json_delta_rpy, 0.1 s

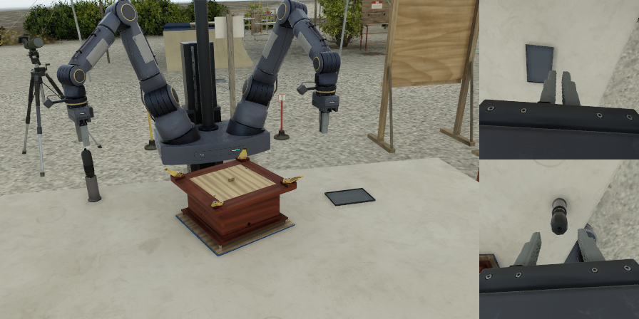R 215 -498 229, 1 0 -100, -95 -30 -1, 55. L 465 291 242, 0 -1 -100, -100 10 0, 8. Base. Camera 1624 -367 659, -89 27 -37, 30 95 -3

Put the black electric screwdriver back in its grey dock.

{}
